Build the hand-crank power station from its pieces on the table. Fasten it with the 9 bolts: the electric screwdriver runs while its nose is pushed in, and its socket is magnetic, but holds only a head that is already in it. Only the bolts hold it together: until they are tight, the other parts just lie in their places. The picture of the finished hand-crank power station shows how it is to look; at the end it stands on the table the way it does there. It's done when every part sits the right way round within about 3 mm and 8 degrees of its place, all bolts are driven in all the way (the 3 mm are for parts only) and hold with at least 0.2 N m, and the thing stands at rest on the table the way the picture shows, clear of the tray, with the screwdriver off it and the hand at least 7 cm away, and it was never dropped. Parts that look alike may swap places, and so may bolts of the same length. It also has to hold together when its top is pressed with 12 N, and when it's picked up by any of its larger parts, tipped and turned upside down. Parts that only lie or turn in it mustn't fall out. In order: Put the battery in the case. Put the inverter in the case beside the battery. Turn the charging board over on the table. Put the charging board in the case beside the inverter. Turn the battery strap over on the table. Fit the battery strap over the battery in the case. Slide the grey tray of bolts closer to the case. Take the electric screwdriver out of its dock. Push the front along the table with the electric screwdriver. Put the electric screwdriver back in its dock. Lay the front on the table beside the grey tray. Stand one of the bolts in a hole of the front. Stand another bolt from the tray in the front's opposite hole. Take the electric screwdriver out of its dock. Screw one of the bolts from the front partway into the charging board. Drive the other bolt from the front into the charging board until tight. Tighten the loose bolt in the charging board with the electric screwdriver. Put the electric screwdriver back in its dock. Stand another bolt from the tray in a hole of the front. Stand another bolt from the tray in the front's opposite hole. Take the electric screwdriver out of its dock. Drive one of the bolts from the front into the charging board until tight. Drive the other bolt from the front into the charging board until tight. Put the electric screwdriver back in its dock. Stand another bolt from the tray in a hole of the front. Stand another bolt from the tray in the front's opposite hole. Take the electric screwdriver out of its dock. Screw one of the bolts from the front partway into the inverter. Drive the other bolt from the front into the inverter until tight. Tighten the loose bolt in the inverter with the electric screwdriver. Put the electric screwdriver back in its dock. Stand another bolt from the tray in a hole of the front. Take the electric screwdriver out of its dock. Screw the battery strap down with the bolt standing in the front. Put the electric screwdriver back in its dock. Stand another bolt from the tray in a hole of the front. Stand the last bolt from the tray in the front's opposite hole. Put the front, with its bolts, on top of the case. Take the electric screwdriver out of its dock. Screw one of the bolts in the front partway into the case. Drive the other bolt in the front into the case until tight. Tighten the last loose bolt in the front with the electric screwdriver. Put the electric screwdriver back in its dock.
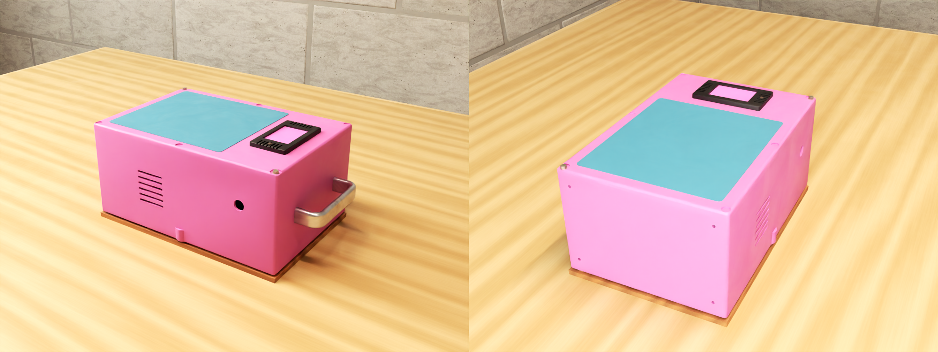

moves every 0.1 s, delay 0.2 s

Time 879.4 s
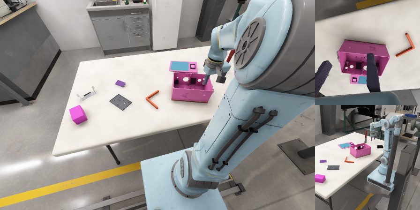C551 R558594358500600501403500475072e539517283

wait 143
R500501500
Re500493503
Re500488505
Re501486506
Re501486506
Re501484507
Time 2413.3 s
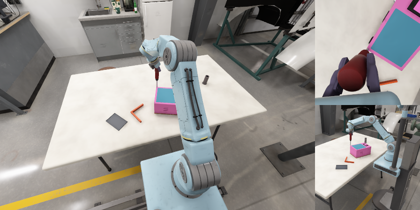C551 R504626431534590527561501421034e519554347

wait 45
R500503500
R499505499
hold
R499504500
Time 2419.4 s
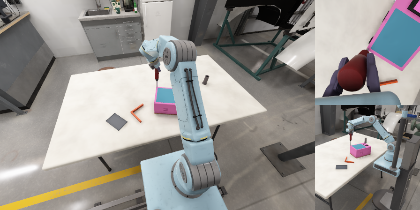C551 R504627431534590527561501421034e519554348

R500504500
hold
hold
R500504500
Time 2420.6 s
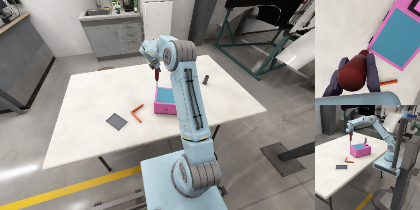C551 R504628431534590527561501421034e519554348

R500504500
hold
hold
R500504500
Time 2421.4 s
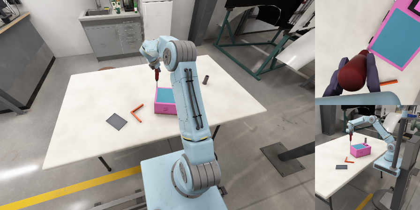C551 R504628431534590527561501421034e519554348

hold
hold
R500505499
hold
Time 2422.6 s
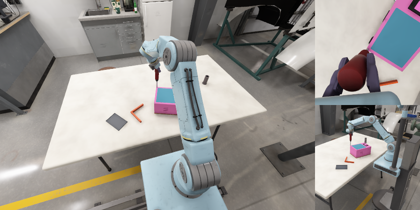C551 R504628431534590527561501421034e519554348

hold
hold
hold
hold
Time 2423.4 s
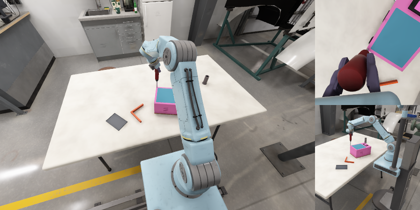C551 R504628431534590527561501421034e519554348

hold
hold
hold
hold
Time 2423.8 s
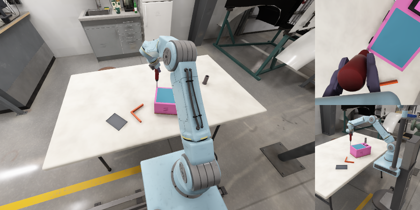C551 R504628431534590527561501421034e519554348

hold
hold
hold
hold
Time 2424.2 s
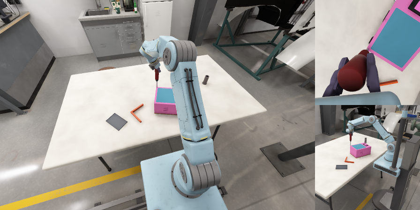C551 R504628431534590527561501421034e519554348

hold
hold
hold
hold
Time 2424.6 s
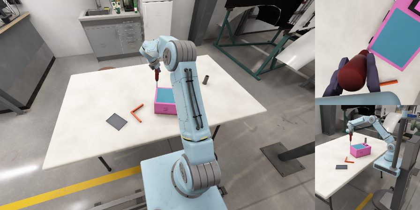C551 R504628431534590527561501421034e519554348

hold
hold
hold
hold
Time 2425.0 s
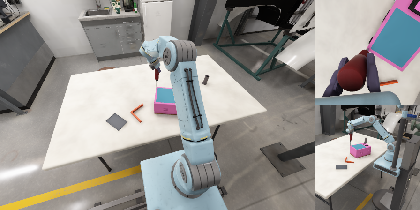C551 R504628431534590527561501421034e519554348

hold
hold
hold
hold
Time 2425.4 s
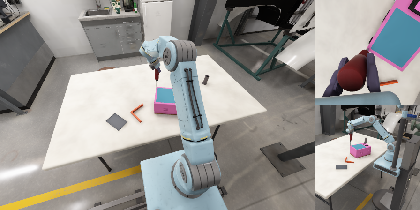C551 R504628431534590527561501421034e519554348

hold
hold
hold
hold
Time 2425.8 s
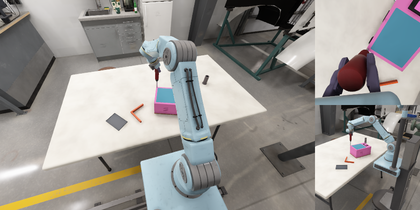C551 R504628431534590527561501421034e519554348

hold
hold
hold
hold
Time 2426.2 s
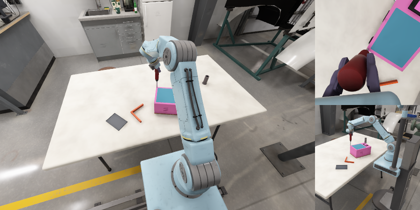C551 R504628431534590527561501421034e519554348

hold
hold
hold
hold
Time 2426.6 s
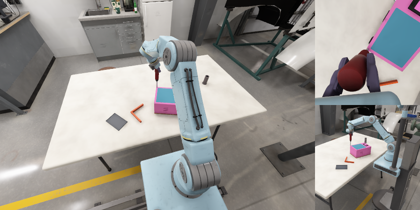C551 R504628431534590527561501421034e519554348

hold
hold
hold
R500503500
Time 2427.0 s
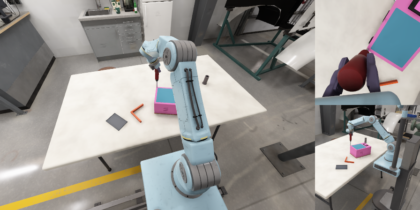C551 R504628431534590527561501421034e519554348

R501501500
R501499500
R500498499
R500498499
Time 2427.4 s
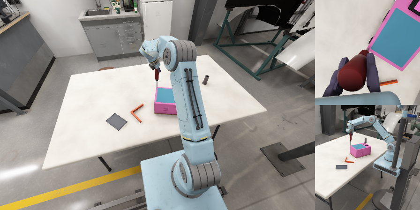C551 R504627431534590527561501421034e519554347

R500497499
hold
R500496500
R500495500
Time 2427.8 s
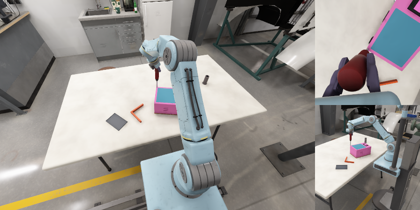C551 R504627430534590527561501421034e519554347

R500495500
R500496500
R500495500
R500495499
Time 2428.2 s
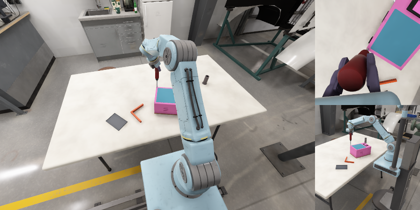C551 R504626431534590526561500421034e519554347

hold
hold
hold
hold
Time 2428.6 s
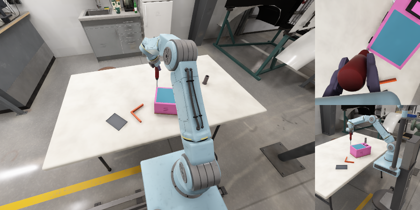C551 R504625430534590526561500421034e519553347

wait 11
R502495498500501500500
R507487494500504501500
R516485485500510502500
R527492474499517504500
R534497467498522504500
R538497464498524503500
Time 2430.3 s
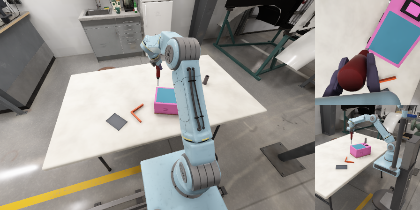C551 R509621426534591523552501415034e523547342

R538497463498525502500
R540498464498525501500
R541499464498525500500
R541499463499526499500
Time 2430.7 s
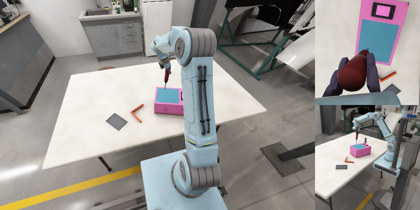C551 R527620409536593505515500401034e529539334

R540499463499525498500
R540498464499525498500
R538498465499524497500
R535499466499522496500
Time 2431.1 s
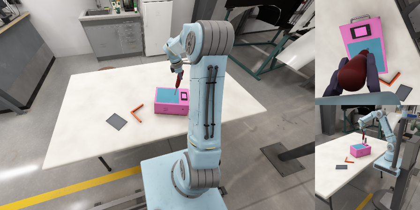C551 R543620395537593492482499402034e535534327

R527503473499517496500
R518507482499512497500
R509507491499506498500
hold
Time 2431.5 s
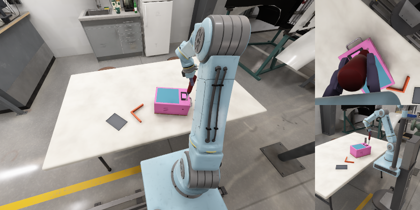C551 R556621382537591480454499411034e538531323

R500500500
hold
hold
R500499500
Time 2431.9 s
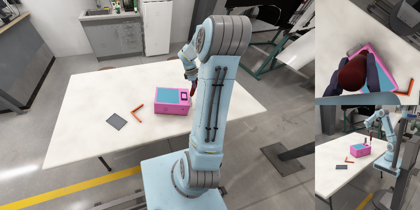C551 R557622380538590478451499413034e538531324

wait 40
R501500499
R503502499
R505503498
R505503497
R504502497
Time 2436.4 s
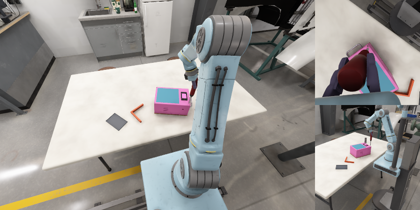C551 R558623380538590478451499413034e538532324

R503501497
R501501498e505499500
R500501499
hold
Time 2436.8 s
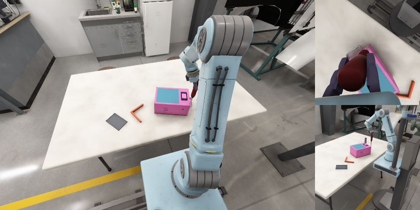C551 R560624379538590478451499413034e539531324

hold
hold
hold
hold
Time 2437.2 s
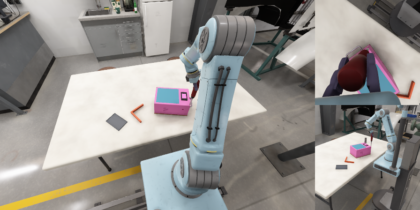C551 R560625379538590478451499413034e540532324

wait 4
R500500500
hold
R500501500
R500501500
R500501500
R500501501
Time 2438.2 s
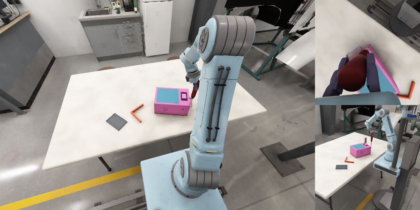C551 R560626379538590478451499413034e540532324

hold
R500500500
R500501500
hold
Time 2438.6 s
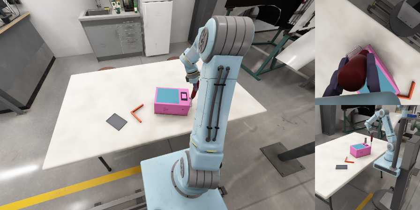C551 R560626379538590478451499413034e540532325

hold
R500502500
hold
hold
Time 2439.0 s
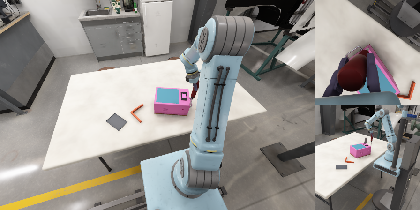C551 R560626379538590478451499413034e540532325

hold
hold
hold
hold
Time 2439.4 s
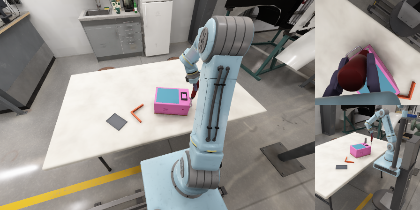C551 R560626379538590478451499413034e540532325

hold
hold
hold
hold
